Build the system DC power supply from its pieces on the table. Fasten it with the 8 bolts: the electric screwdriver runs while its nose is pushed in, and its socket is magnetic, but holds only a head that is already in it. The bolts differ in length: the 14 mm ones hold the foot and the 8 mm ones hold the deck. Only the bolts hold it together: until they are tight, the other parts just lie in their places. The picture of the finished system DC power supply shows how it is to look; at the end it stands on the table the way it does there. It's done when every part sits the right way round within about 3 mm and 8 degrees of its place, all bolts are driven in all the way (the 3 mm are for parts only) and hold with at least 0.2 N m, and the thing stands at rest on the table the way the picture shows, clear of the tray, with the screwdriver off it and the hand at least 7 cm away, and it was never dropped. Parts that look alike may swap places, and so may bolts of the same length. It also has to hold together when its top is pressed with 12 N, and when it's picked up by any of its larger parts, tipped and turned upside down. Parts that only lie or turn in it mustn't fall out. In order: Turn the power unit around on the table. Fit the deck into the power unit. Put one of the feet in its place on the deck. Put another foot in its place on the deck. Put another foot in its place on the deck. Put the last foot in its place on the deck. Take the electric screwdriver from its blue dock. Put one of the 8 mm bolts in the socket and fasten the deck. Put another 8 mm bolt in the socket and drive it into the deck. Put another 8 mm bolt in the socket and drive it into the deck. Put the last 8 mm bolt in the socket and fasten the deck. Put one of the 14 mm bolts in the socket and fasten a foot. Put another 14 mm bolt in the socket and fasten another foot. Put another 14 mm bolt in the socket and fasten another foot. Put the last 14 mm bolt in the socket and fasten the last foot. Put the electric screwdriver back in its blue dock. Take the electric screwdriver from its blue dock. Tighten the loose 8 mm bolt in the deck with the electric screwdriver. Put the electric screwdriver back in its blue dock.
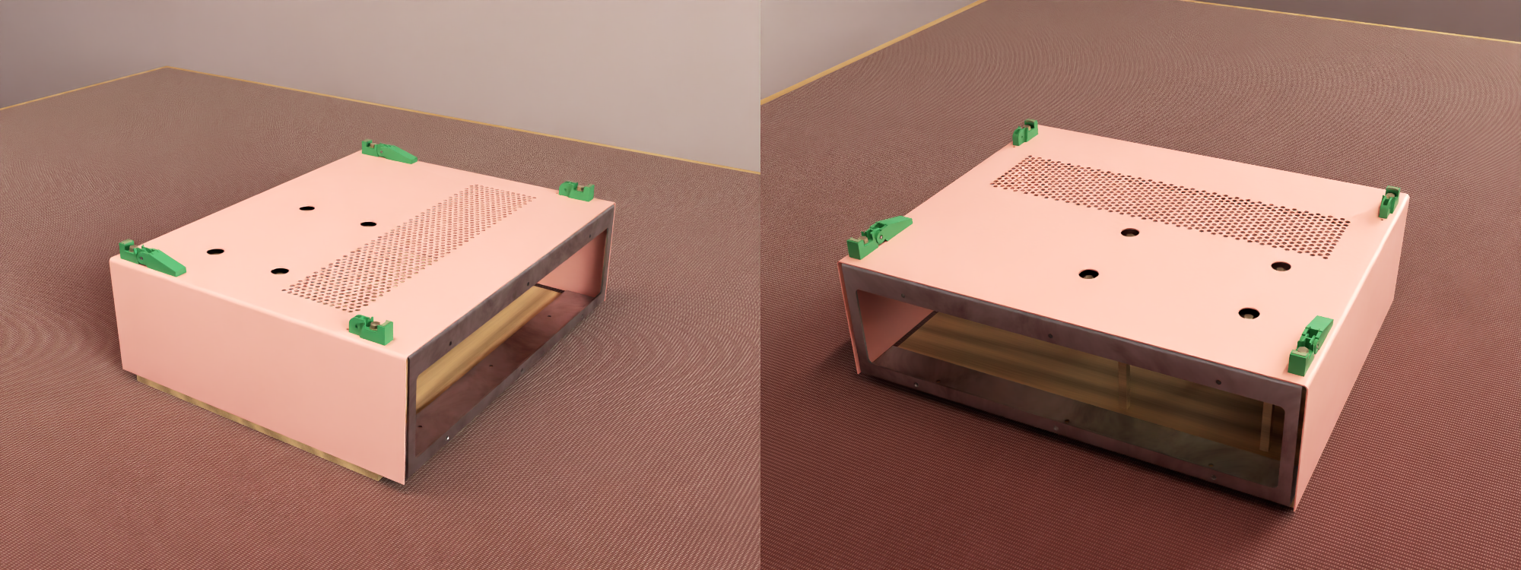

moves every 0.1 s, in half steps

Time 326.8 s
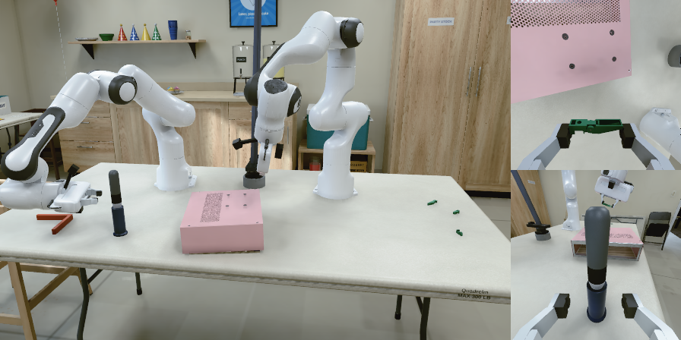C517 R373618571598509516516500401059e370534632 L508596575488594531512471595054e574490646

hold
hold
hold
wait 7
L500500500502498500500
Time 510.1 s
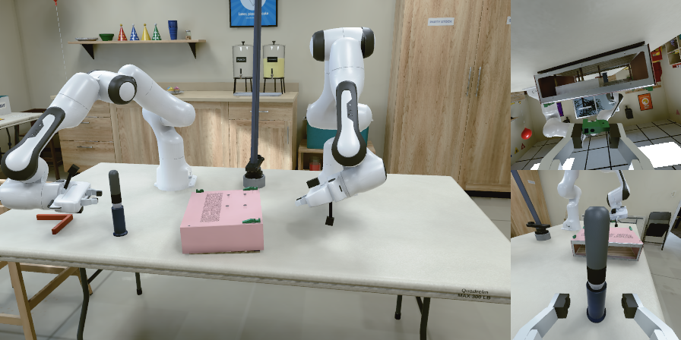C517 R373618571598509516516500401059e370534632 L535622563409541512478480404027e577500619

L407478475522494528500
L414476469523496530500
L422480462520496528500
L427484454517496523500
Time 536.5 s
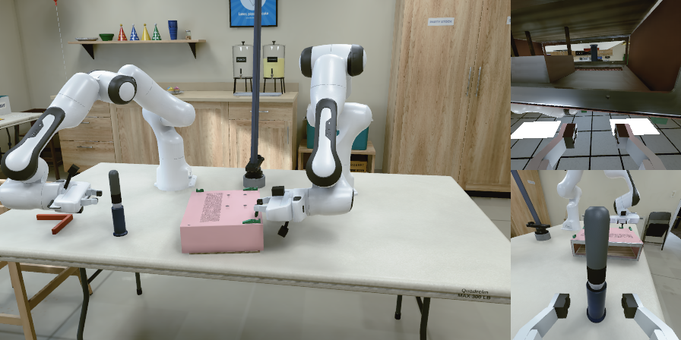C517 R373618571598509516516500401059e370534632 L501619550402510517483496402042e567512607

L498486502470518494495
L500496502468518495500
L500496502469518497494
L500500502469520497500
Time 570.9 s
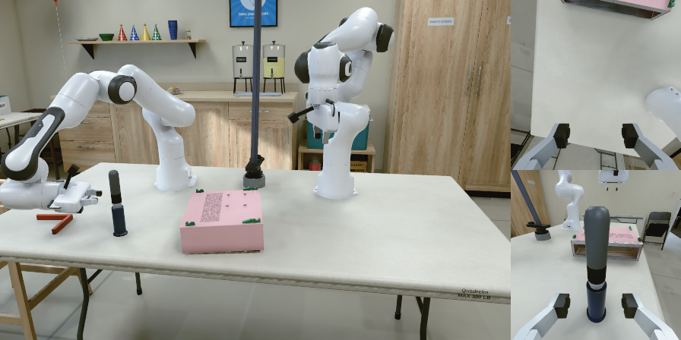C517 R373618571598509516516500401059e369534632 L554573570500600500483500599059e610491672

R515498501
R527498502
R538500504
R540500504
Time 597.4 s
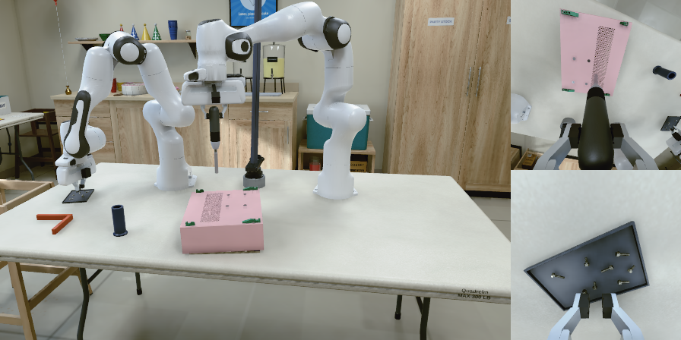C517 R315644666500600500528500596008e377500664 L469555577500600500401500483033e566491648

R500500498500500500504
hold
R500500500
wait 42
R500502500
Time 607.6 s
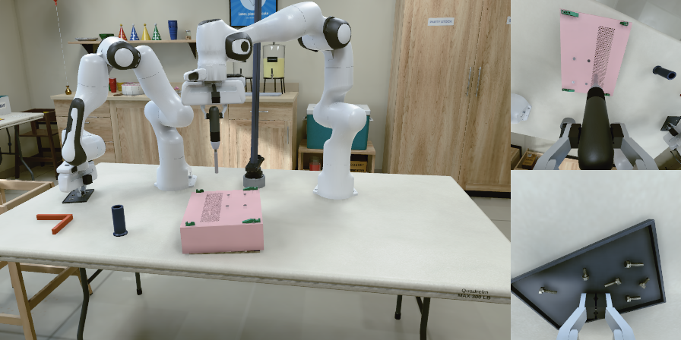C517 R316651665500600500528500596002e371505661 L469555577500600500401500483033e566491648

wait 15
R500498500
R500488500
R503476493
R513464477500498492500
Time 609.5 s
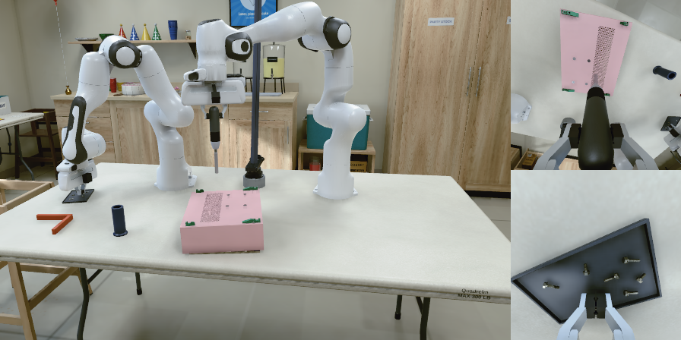C517 R316650665500600500528500596002e374503662 L469555577500600500401500483033e566491648

R532460458503494483500
R549460440504492479500
R560464428503492475500
R566466425503492475500
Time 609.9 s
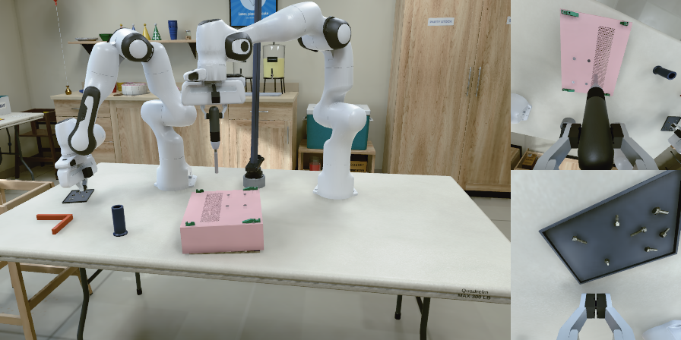C517 R325640653515599502523494597002e385497665 L469555577501600500401500483033e565491648

R570468426503490475500
R571470423501492475500
R574472425499492478500
R578472426499494478500
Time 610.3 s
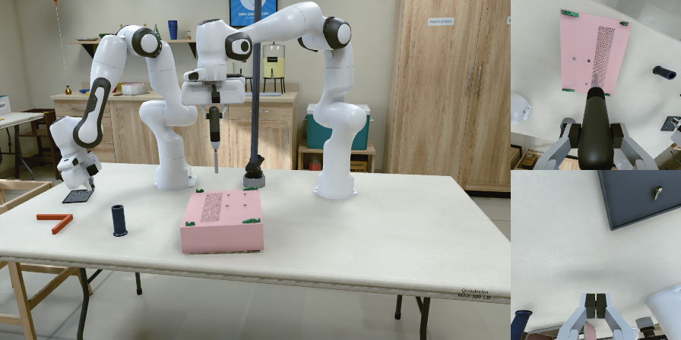C517 R341634637531595506515489598002e390494669 L469555577500600500401500483033e566491648

R581472429499494478500
R579474432500494480500
R580478434500494480500
R584478435500494480500
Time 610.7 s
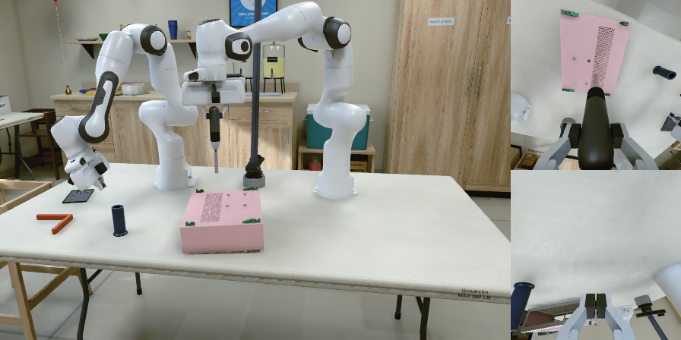C517 R358629622544590508509486599002e394492670 L469555577500600500401500483033e566491648

R589478438498494480500
R591476439498494480500
R592476441498496480500
R593476445497496478500
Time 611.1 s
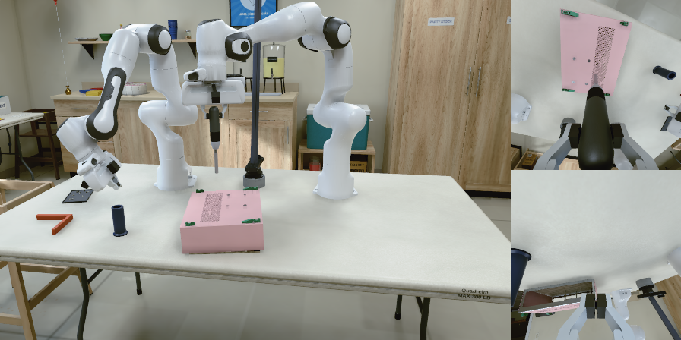C517 R375624611554584510504486599002e398492669 L469555577500600500401500483033e566491648

R593478449497496478500
R596478453497496478500
R597474455497496478500
R599472456497496478500
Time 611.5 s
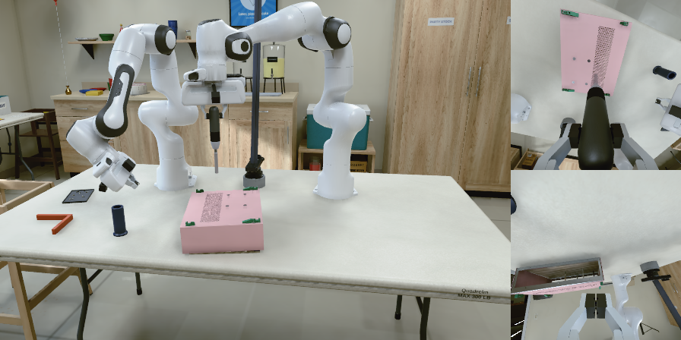C517 R398619600566574512498486599002e401493666 L469555577500600500401500483033e566491648

R599474456497496476500
R600476460497494476500
R598478461496496474500
R602478460496496472500
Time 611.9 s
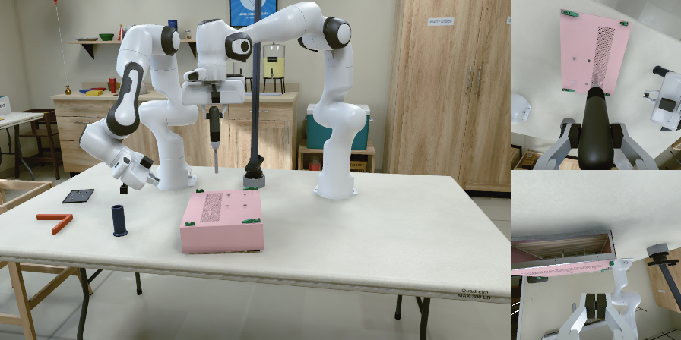C517 R419613592577562514491489599002e405494663 L469555577500600500401500483033e566491648

R604480461496496472500
R602482460496496470500e525518462
R599484456495498468500
R597486455495498466500
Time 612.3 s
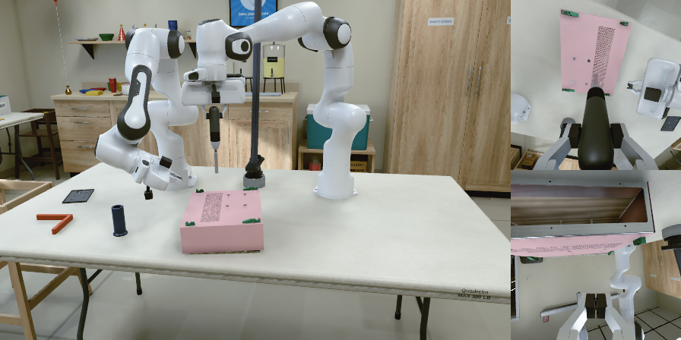C517 R441609583588545516486493599002e410497655 L469555577500600500401500483033e566491648

R593486455494498464500
R580492464496498470500
R566498475495500478500
R557498488497502486500
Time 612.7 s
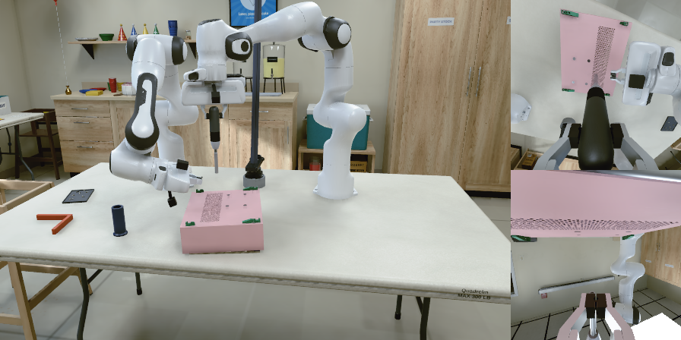C517 R458607576594528518482499598002e413503646 L469555577500600500401500483033e566491648

R549496498
R537496502
R528498504
R515498503
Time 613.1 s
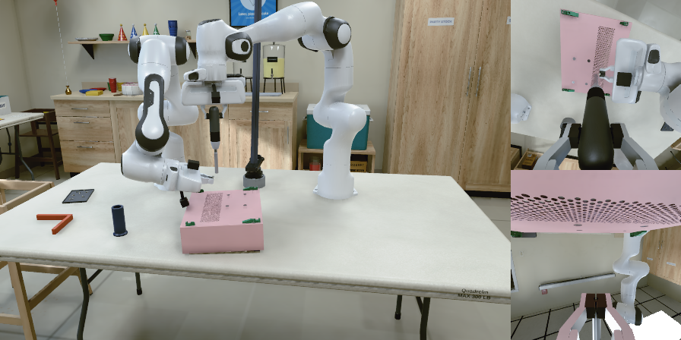C517 R466607577595525517483500598002e415503647 L469555577500600500401500483033e566491648

hold
hold
hold
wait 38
R506498501
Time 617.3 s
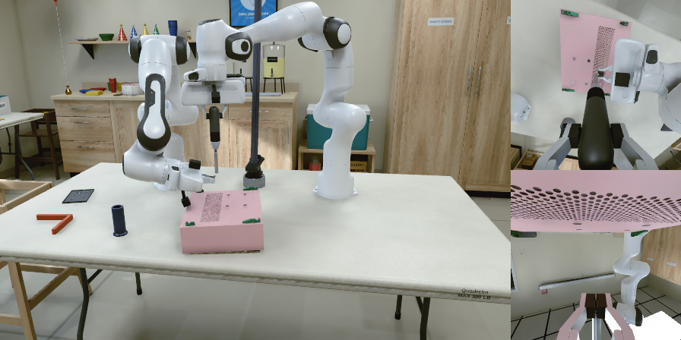C517 R468606577595525516483500599002e415503647 L469555577500600500401500483033e566491648

R513494503
R511488504
R504486501
R500486500
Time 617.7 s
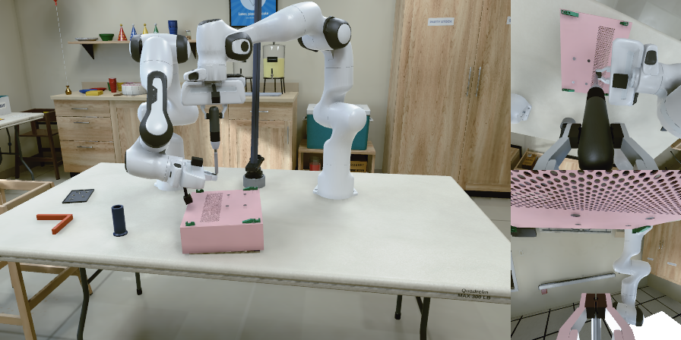C517 R469604577595525516483500599002e415502648 L469555577500600500401500483033e566491648

R500488500
R500486500
R500484500
R500486500
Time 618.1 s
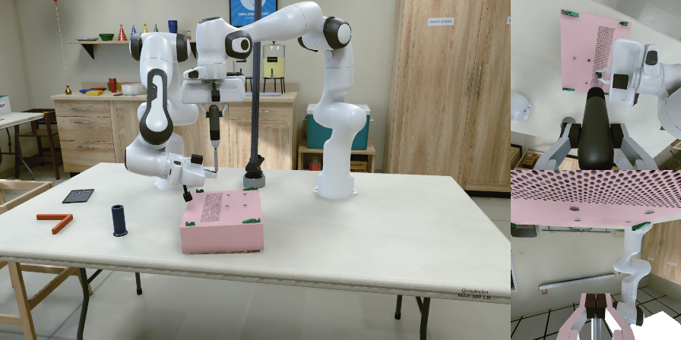C517 R469602577595525516483500599002e415501650 L469554577500600500401500483033e566491648

R500488498 L500506500
R500494498
R500498500
R500504500
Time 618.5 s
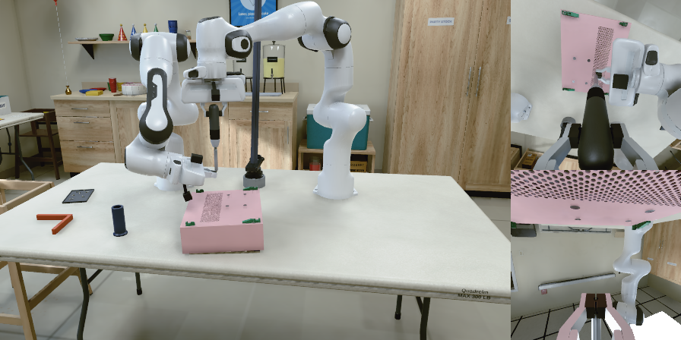C517 R469602577595526516483500599002e415501650 L469553577500600500401500483033e566491648

R500506500
R500506500
R500504500
R500502500
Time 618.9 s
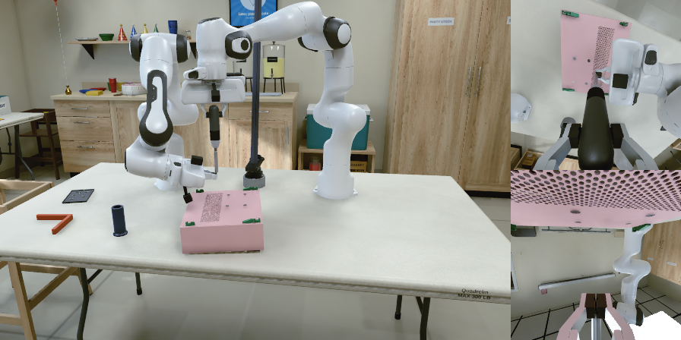C517 R469603577595525517483500599002e415501649 L469554577500600500401500483033e566491648

hold
hold
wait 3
R500504500
R500510500
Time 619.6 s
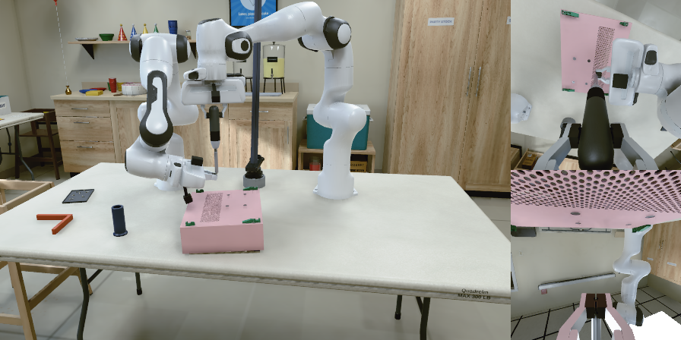C517 R469604577595525517483500599002e415502649 L469555577501600500401500483033e566491648

hold
R498498500 L500496500
R500490500
R500488500
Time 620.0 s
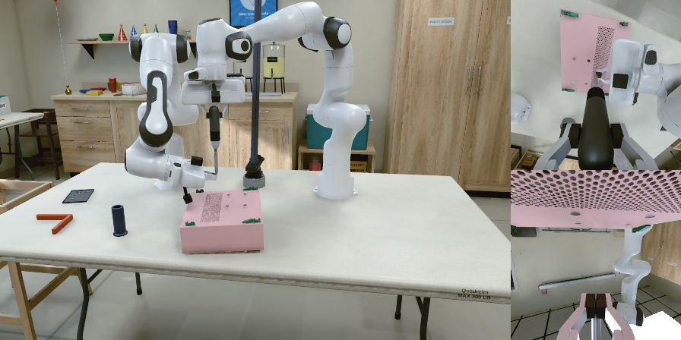C517 R469603577595525516483500599002e415502649 L469554577500600500401500483033e566491649

R500486500
R500484498
R500486498
R500488498
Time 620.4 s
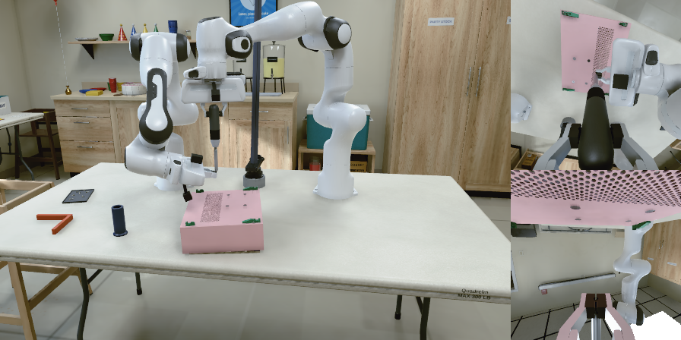C517 R469602577595526516483500599002e415501650 L469553577500600500401500483033e566491649

R502492500
R502496500
R500502500
R500506500
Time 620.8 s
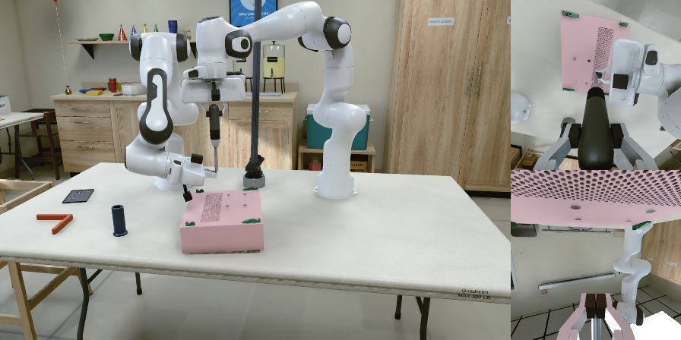C517 R469602577595525517483500599002e415501650 L469553577500600499401500483033e566491648

R500506500
R500506500
hold
hold
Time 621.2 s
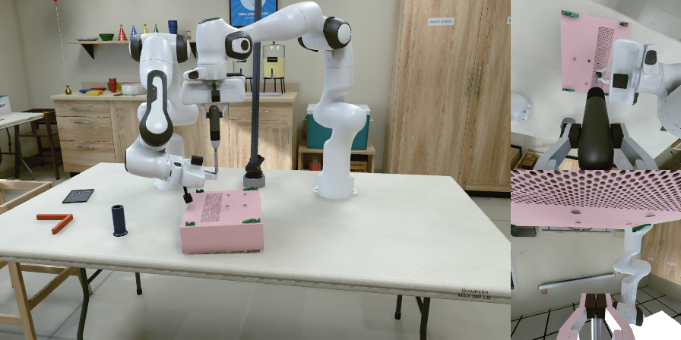C517 R469603577595525517483500599002e415501649 L469554577500600499401500483033e566491648

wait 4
R500502500
R498506500
R496510501
R496514499
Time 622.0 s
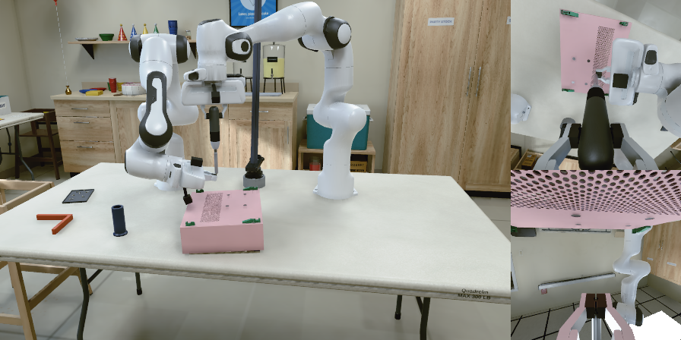C517 R469605577595525516483500599002e415502648 L469555577500600500401500483033e566491648

R494514499
R492510500
R494504499
R498504500
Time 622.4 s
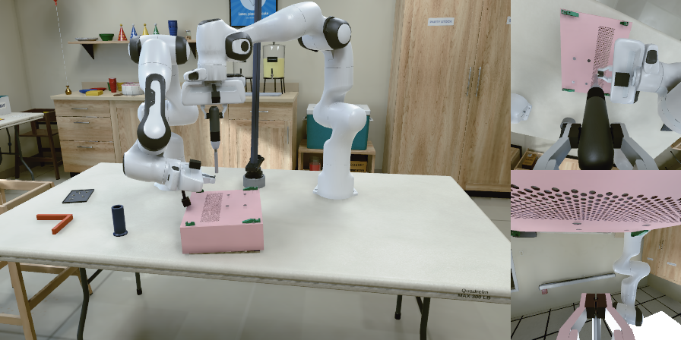C517 R468606577595525516483500599002e415503647 L469555577500600500401500483033e566491648

hold
hold
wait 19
R502498500
R508492500
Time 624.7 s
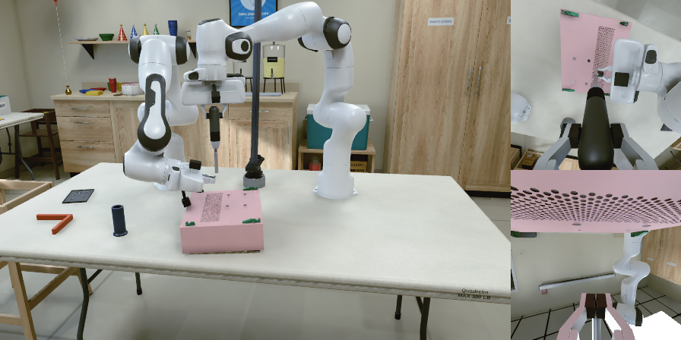C517 R468606577595525516483500599002e415503647 L469555577500600500401500483033e566491648

R511488502
R507484503
R500486502
R498486500
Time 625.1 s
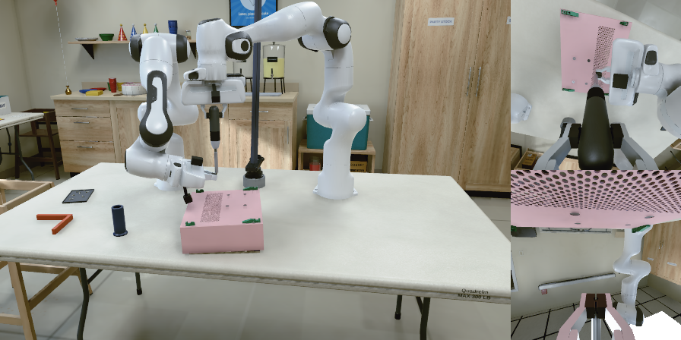C517 R469604577595525516483500599002e415501649 L469554577500600500401500483033e566491648

R500486500
R500482498
R500484500
R500486500
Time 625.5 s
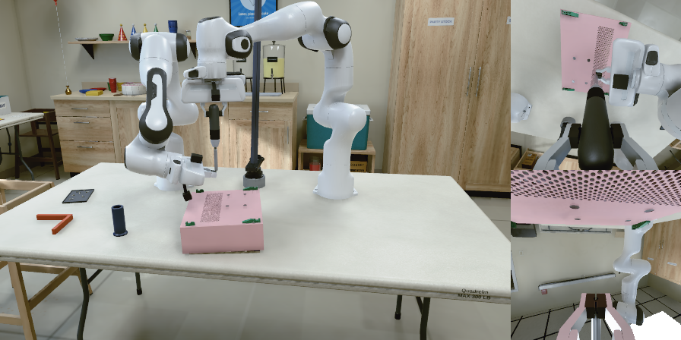C517 R469601577595526516483500599002e415500650 L469553577500600500401500483033e566491648

hold
R502494498
R502498498
R500504500
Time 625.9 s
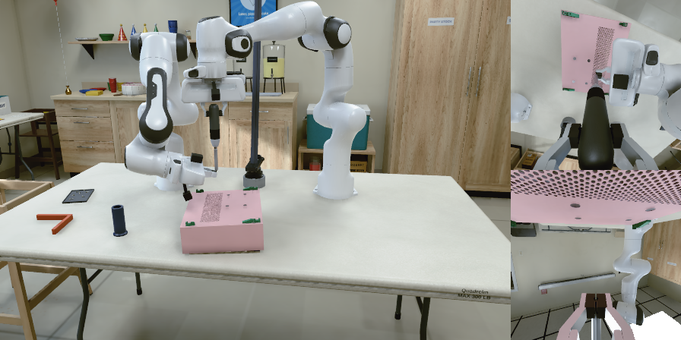C517 R469601577595525517483500599002e415500650 L469553577500600500401500483033e566491648

R498508500
R498506500
R498504500
hold
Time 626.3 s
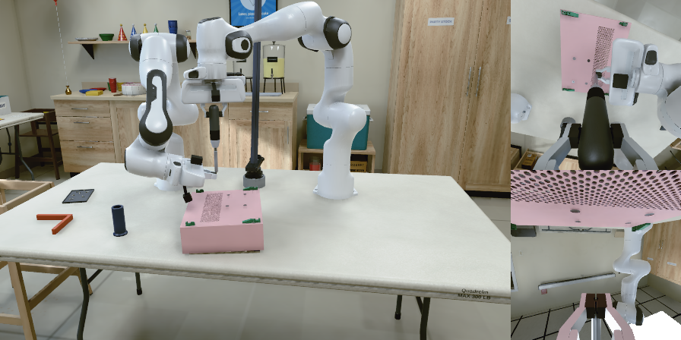C517 R469603577595525517483500599002e415501649 L469554577500600500401500483033e566491648

R500500500
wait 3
R500502500
R500508500
R500510500
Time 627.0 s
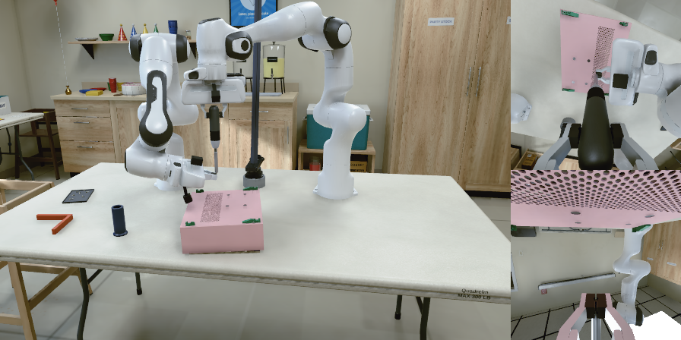C517 R469604577595525517483500599002e415502649 L469554577500600500401500483033e566491648

R498502498
R500492500
R500488500
R500486500
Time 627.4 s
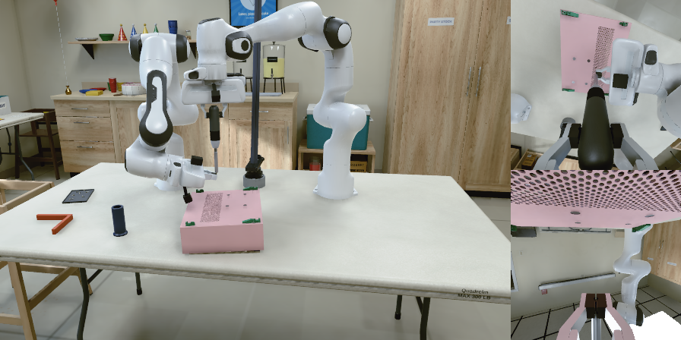C517 R469603577595525516483500599002e415501649 L469554577500600500401500483033e566491649

R500484500
R500484500
R500486500
hold
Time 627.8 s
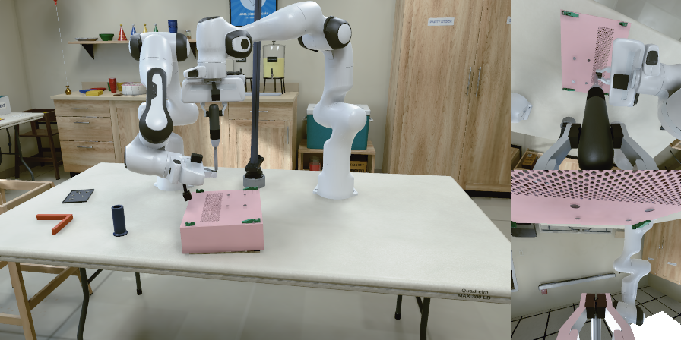C517 R469601577595526516483500599002e415500651 L469553577500600500401500483033e566491649

R502494498
R500500498
R500504500
R498508500
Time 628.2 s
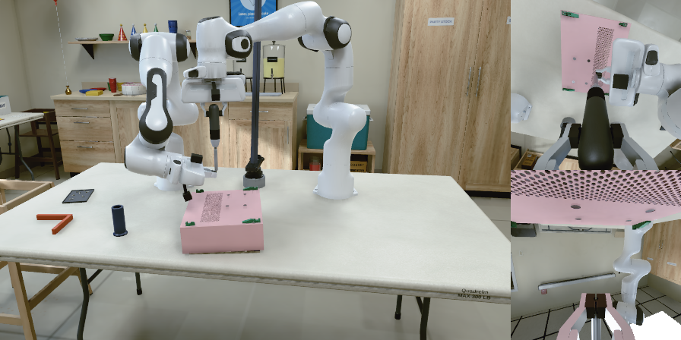C517 R469602577595525517483500599002e415501650 L469553577500600499401500483033e566491649

R498506500
R498504500
hold
hold
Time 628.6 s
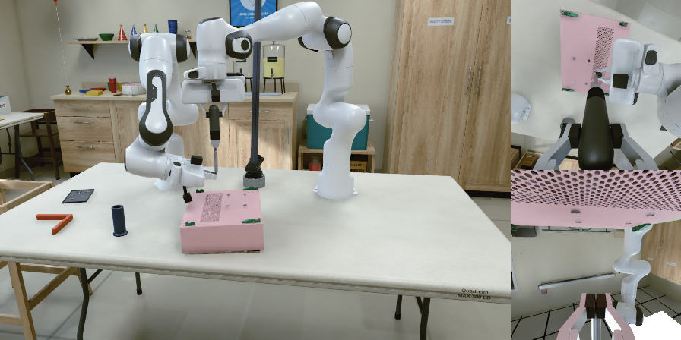C517 R469603577595525517483500599002e415501649 L469554577500600499401500483033e566491649

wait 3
R500500500
R500504500
R500508500
R496510501
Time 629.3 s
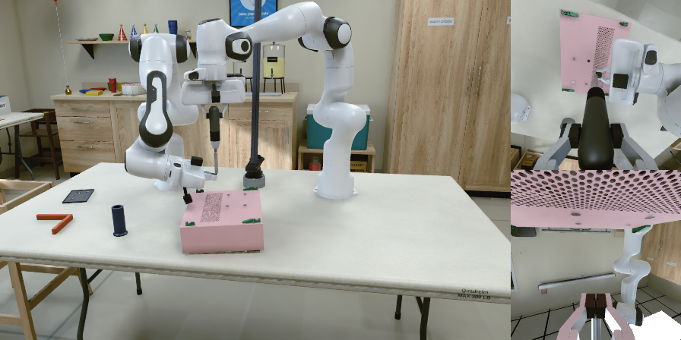C517 R469604577595525517483500599002e415502649 L469555577500600500401500483033e566491649

R494512499
R492514500
R494510499
R496504499
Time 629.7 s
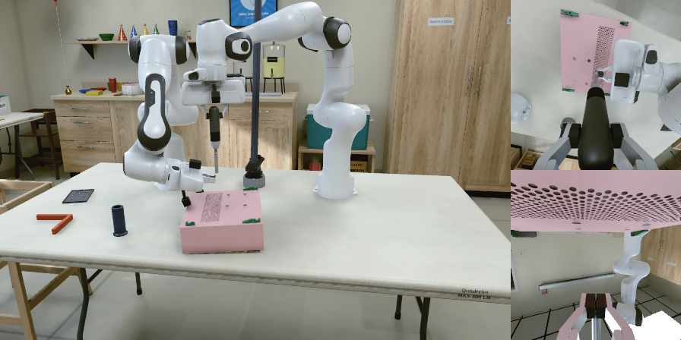C517 R468606577595525517483500599002e415503647 L469555577500600500401500483033e566491648

hold
hold
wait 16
R506496501
R511490502
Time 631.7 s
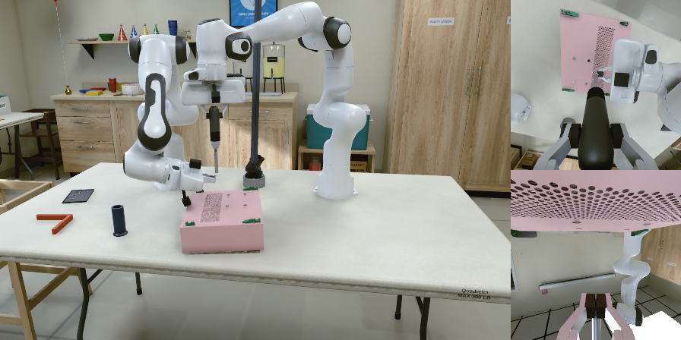C517 R468606577595525516483500599002e415503647 L469555577500600500401500483033e566491648

R509486502
R502486500
R500486500
R500484502
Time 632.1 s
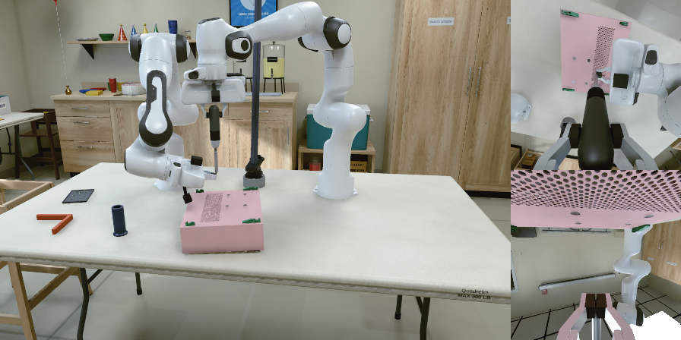C517 R469603577595525516483500599002e415501649 L469554577500600500401500483033e566491648

R500482502
R502484500
R502486500
R500490500
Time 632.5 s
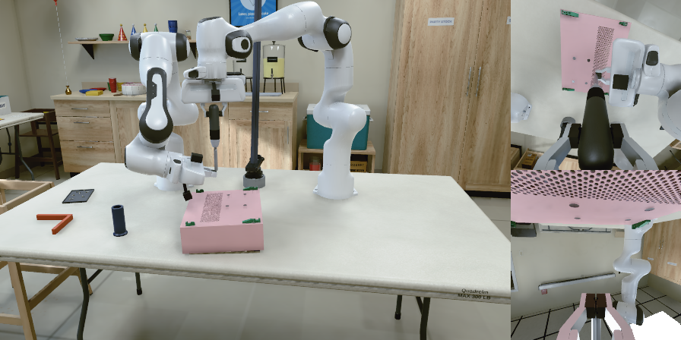C517 R469601577595526516483500599001e415500651 L469553577500600500401500483033e566491648

R500494500
R500500500
R500504500
R500506498
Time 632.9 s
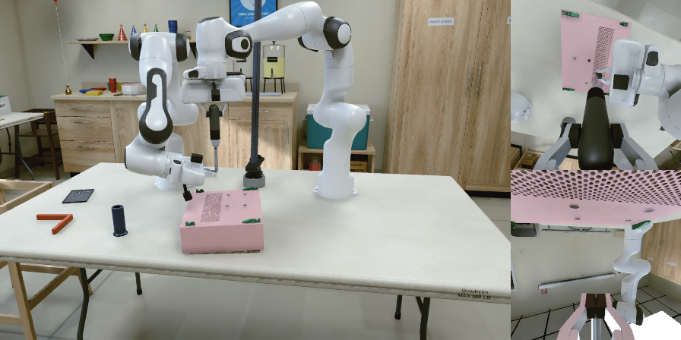C517 R469602577595525516483500599001e415500650 L469553577501600500401500483033e566491648

R500508498
R500506500
R500504500
hold
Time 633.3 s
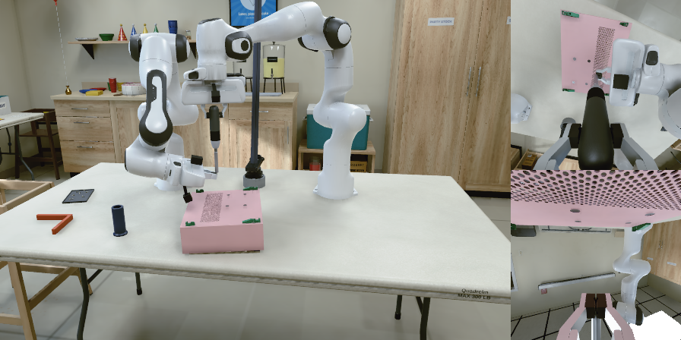C517 R469603577595525517483500599002e415501649 L469554577501600499401500483033e566491648

hold
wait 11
R500500500500500500515
R500500500500500500510
hold
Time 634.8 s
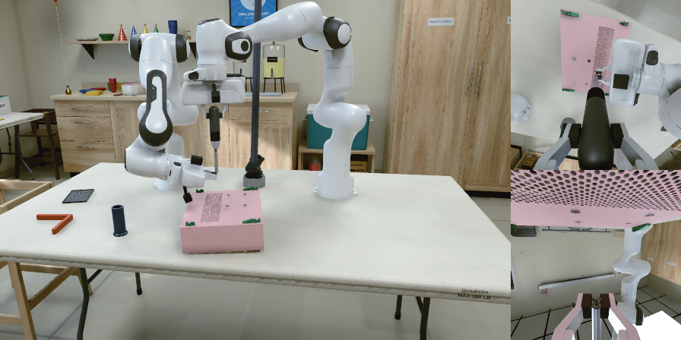C517 R469603577595525517483500599015e415501649 L469555577500600500401500483033e566491648

hold
R496500501
R485502497
R470504494
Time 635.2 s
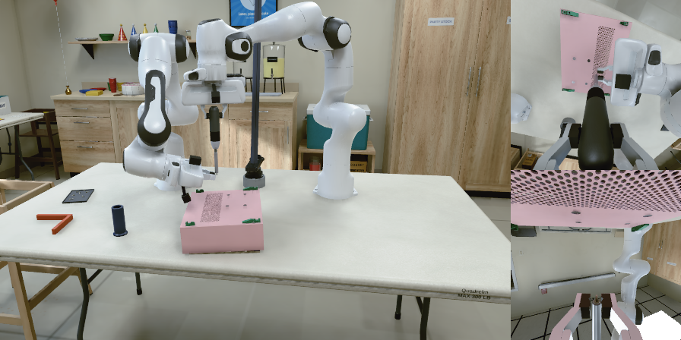C517 R467603577595525517483500599012e414501649 L469555577500600500401500483033e566491648

R451504490e494504491
R438504489498500500500
R437506493492498502500
R444510504484496503500
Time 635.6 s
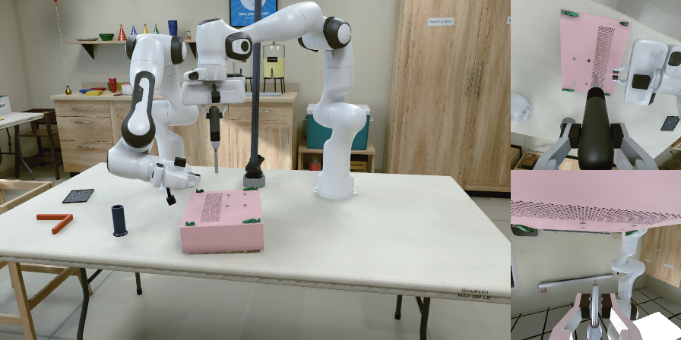C517 R454604575595527516482504598012e412502648 L469555577500600500401500483033e566491648

R454514514475492507500
R461516521469490509500 L502502500
R462518523467490509500 L503512497
R462518523467488509500 L510526492
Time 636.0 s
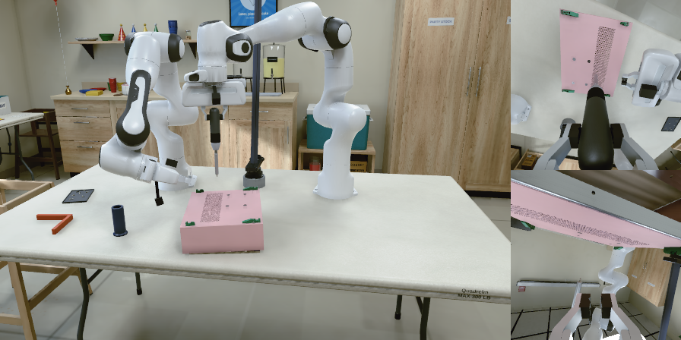C517 R447607579592535515476523594012e410500650 L470556577500600500401500483033e566491648

R460514521468486511500 L520548488
R458514521468486511500 L528564486
R456516522470486511500 L527572484
R456518524470484511503 L525566482
